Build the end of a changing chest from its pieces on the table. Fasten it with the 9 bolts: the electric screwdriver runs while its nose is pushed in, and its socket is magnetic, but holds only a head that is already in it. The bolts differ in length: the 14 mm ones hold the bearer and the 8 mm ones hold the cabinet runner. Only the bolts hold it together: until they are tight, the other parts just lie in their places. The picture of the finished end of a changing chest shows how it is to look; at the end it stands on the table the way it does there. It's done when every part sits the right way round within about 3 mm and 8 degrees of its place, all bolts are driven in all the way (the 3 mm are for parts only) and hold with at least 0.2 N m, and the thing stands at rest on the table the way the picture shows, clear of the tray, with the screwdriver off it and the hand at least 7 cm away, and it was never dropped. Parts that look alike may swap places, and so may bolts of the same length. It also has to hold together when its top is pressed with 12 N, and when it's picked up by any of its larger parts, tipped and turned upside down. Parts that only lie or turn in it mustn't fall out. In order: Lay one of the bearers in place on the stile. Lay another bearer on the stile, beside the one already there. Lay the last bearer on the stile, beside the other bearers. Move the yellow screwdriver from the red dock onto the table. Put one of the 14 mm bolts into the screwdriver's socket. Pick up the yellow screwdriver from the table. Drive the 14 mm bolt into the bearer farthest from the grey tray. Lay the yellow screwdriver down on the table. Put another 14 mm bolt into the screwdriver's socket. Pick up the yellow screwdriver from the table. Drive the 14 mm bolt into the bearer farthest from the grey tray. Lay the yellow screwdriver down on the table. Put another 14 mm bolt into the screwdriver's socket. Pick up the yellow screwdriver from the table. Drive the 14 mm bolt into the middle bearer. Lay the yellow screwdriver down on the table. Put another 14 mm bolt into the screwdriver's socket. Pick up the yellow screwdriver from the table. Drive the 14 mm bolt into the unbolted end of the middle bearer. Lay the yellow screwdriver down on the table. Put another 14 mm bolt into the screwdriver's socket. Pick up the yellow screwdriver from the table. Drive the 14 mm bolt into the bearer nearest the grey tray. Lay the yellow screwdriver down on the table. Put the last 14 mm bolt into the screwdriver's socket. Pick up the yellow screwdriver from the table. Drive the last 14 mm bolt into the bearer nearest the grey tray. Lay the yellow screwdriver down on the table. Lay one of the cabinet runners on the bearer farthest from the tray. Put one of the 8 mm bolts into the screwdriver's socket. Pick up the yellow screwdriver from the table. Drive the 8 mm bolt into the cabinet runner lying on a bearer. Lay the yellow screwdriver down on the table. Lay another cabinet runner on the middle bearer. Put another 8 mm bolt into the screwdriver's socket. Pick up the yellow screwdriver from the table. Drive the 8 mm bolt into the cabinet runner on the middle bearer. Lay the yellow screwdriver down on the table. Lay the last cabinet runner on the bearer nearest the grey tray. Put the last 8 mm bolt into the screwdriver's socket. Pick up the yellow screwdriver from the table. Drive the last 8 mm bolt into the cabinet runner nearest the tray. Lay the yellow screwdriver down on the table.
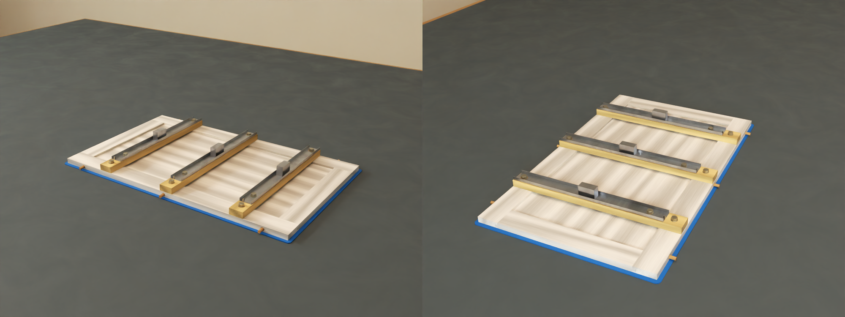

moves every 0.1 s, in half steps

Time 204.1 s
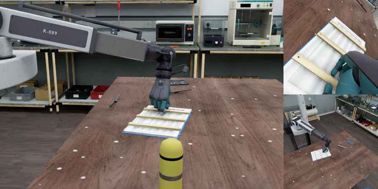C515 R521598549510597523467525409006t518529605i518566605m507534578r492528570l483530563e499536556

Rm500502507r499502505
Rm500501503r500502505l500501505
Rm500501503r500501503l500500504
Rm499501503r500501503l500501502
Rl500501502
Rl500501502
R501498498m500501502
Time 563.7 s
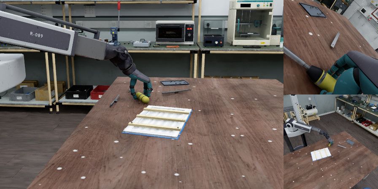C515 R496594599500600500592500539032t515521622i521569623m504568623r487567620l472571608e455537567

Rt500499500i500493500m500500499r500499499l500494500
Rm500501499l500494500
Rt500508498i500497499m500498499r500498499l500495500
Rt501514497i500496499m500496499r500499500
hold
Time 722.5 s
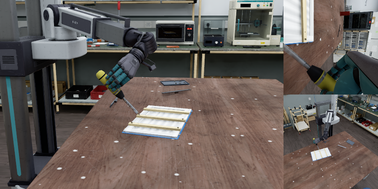C515 R471567531426567497507503400028t515522622i521566623m504566623r487565620l472561608e487525578

hold
hold
hold
hold
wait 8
R506494501501500507500
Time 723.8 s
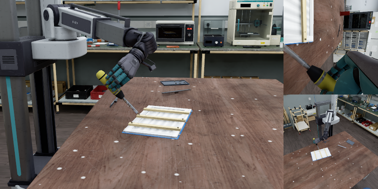C515 R471567531426567497506503400028t515522622i521566623m504565623r487565620l472561608e487525578

R514490503500500513500
R523488503499500520500
R528486503500500522500
R533484501501500525500
R536484500499500529500
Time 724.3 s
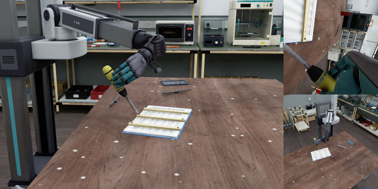C515 R476563531416554497506504400028t515522622i521566623m504565623r487565620l472561608e497528578

R539486502500500531500r501497499
R543486504499500533500
R544490502499500533500
R546492503501500534500
R544494502502500532500
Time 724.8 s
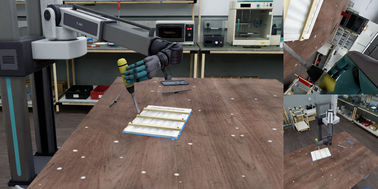C515 R486559532404526497505504400028t515522622i521566623m504565623r488565620l472561608e514536577

R542496501500500531500
R538498501499500529500
R532500503499500524500
R528500503499500520500
R521500502501500516500
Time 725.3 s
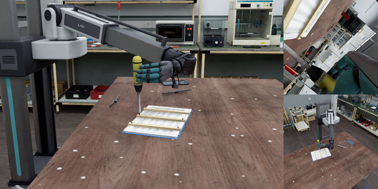C515 R496558532400503497503504400028t515522622i521566623m504565623r488565620l472561608e525546576

R513500502501500512500
hold
hold
R500498500
hold
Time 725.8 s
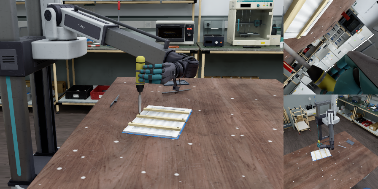C515 R497558532400498497503504400028t515522622i521566623m504565623r488565620l472561608e527548576

Rt500525492
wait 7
Rt499525492
Rr500498499
hold
hold
Rr500498500
hold
hold
Rr500497499
hold
hold
hold
R499502502
R499506502r500498500
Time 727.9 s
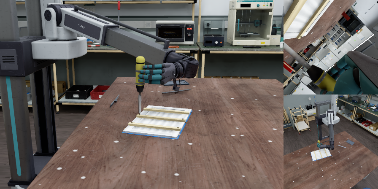C515 R497559532400498497503504400028t516522622i521566623m504565623r488565619l472561608e527548576

R502506501
R502504501
Rr500497499
Rr500496499
hold
Rr501497499
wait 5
Rr500498499
hold
hold
hold
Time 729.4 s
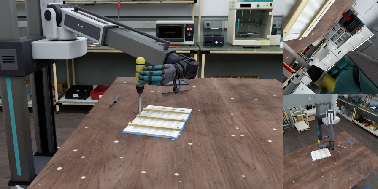C515 R497560532400498497503505400028t516522622i521566623m504565623r488565619l472561608e527549576

R500498500502500501500r500498500
hold
hold
Rr500497499
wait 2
R502500501t500530490i500483496m500491497
R502502501t502538484i499478494m500488496r501496499
Rt502539483i499478493m500488495
R500504500t502541482i499476493m501486495l500497500
R500504500r500496499
hold
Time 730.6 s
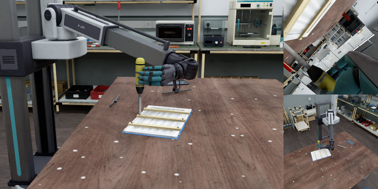C515 R497560532400497497503505400027t515522622i523565623m504565623r488564620l472559608e527549576

R502504501i497477493m500487495
hold
hold
R501504503t503542481m501488495l501501500
hold
R500504500
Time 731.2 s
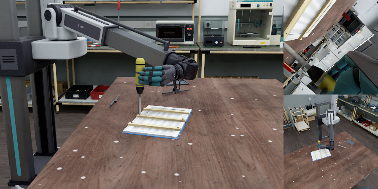C515 R497560533400497497503505400027t515522622i521565623m504564623r487564619l473559608e527550576

hold
Rl500499500
R502504501
R502506501
hold
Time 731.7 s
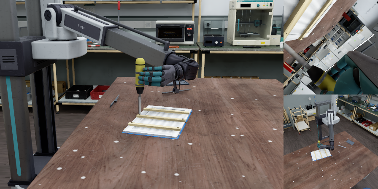C515 R497560532400497497503505400027t515522622i521565623m504564623r487564619l473558608e527550576

hold
hold
hold
hold
hold
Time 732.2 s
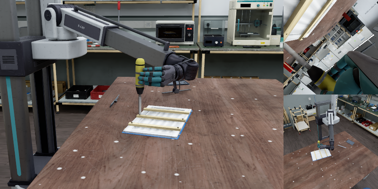C515 R497561532400497497503505400027t515522622i521565623m504564623r487564619l473558608e527550576

R502506501
hold
Rt504542481
hold
hold
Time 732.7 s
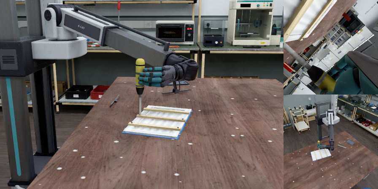C515 R497561532400497497503505400027t515522622i521565623m504564623r487564619l473558608e527550576

hold
hold
R500506500
hold
hold
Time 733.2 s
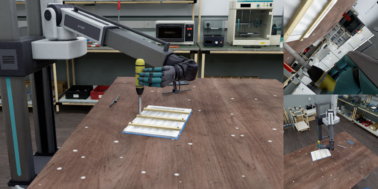C515 R497561532400497497503505400027t515522622i521565623m504564623r487564619l473558608e527551576

hold
hold
hold
hold
hold
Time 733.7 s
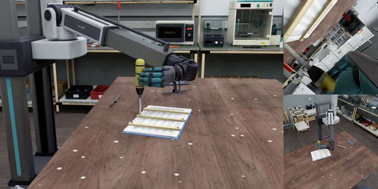C515 R497561532400497497503505400027t515522622i521565623m504564623r487564619l473558608e527551576

hold
R502504501m501487495r500497500
hold
R502506501
Rr500496499
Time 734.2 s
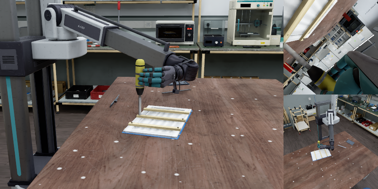C515 R497561532400497497503505400027t515522622i521565623m504564623r487564620l473558608e527551576

Rr500495499
hold
hold
hold
Rm501488495
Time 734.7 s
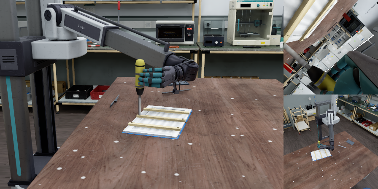C515 R497562532400497496504505400028t515521623i521564623m504563623r487562620l473558608e527551576

hold
Rt504544480r501496499
Rt504544479
hold
R502506501
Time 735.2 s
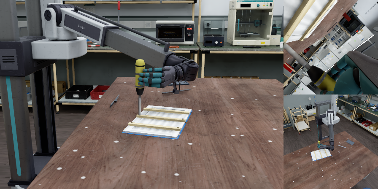C515 R497562532400497497503505400027t515521623i521564623m504563623r487563620l473558608e527551576

Rr500495499
hold
hold
Rr501494498
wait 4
Rt504543480
R500502500t503539483i500481494m500490496r501496499
R500500500t503536485i500483495m500491496
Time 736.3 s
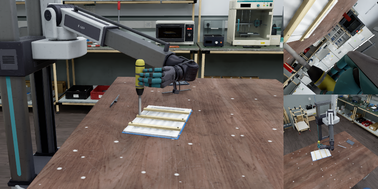C515 R497562532400497497503505400027t515521623i521564623m504563623r487562620l473558608e527551576

R497498501501500498500t502534487i500484496m500492497l500501500
R495494502501500494500t502533488i499485496r500496499
R486494502501500485500t501532489i499485496
R473494500501500476500t501531489m501492497
R465494498501500471500t501530489i499485496
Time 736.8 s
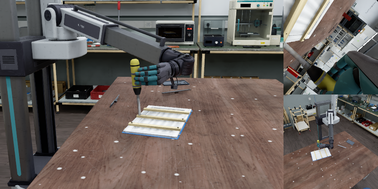C515 R492561532401511497504505400028t516522622i522565623m504564623r487563621l473559608e523545577

R461496498500500469500
R461498498501500467500t500529490
R460502500501500467500
R464502500499500470500m500492497
R470500501500500473500
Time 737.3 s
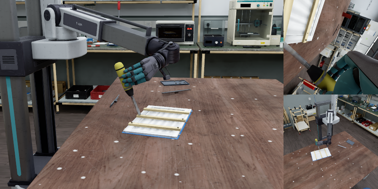C515 R483562532408538497505505400028t516522622i521565623m505565623r487563621l473559608e509534577

R481492502500500482500
R493484501t500528491
R500480500r501495498
R502478501
R502482501
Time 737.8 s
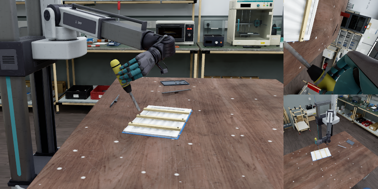C515 R481559532410544497506505400028t516522622i521565623m504564623r488563620l473559608e504528578

Rt499528491r500496499
hold
Ri499485496
R502498501t499528490
hold
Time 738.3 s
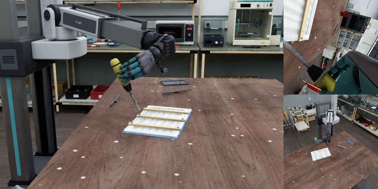C515 R481558532410543497506505400028t516522622i521566623m504565623r487563620l473559608e504528578

hold
B499500500
B491502500
Rt498528491 B477505500
B462509500
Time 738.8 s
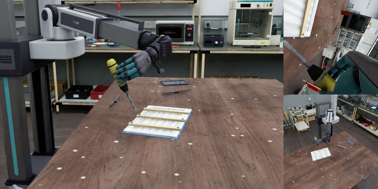C515 R477559533410543497506505400028t516522622i521566623m504565623r487563620l473559608e500528579

Rr501495498 B453511500
B452511500
B458509500
Rr500496499 B470507500
B486504500
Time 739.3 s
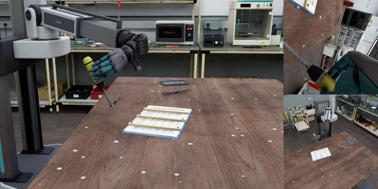C515 R454558540410544497506504400028t516522622i521565623m504565623r488563620l473559608e479528586

hold
hold
hold
hold
hold
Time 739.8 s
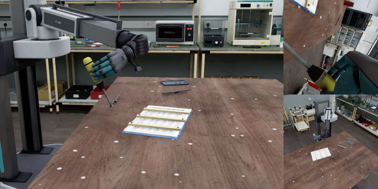C515 R454558541410543497506504400028t516522622i521566623m504565623r487564620l473559608e478528586

hold
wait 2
Rr501495498
hold
hold
Rr500496499
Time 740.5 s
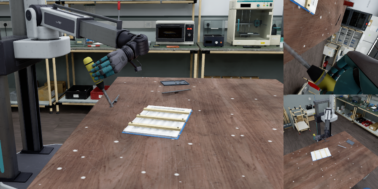C515 R454558541410543497506505400028t516522622i521565623m504565623r488564620l473559608e478528586

R504492505501498498500r500497499
R506484510500492496500
R512472520500486491500r500496499
R518462531502478487500
R523466539503472486500
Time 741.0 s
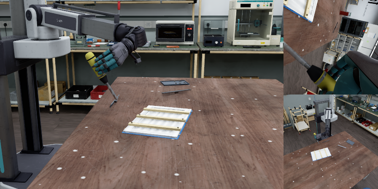C515 R457552545414550486519505402028t515522622i521566623m504565623r487564620l473559608e475521593

R523482543504470484500
R525496544505468482500
R526506542505468482500
R524510541506470483500
R524512541508470484500t499528490
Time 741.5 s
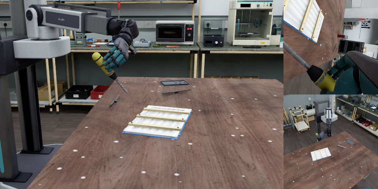C515 R464553556430563466547504412028t515522622i521565623m504565623r487564620l473559608e466515610

R524512541508468484500
R525514540510468485500
R525516540512468486500
R523516539512470486500
R523516539514470487500
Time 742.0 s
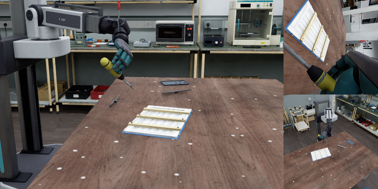C515 R471558566451575455570504429028t515522622i521565623m504565623r487564620l473559608e455514620

R523516539514468487500
R523516539514468487500
R524516537515468488500r501495498
R525518535517470489500i499486497
R524518537516470490500
